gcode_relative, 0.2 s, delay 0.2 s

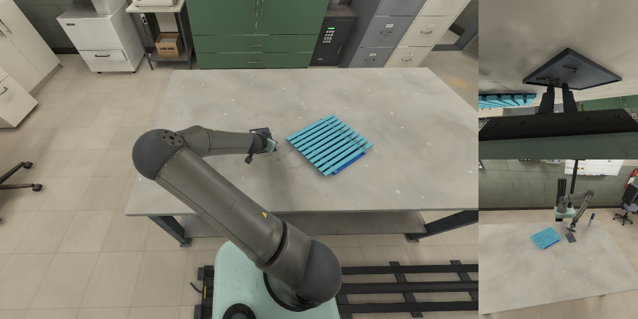R 569 -1 20, 62 -45 -64, 59 80 1, 13. Base. Camera 5 149 674, 57 -1 -82, -2 -100 0

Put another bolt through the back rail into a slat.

G91 G1 X0.0 Y-0.8 Z-1.6
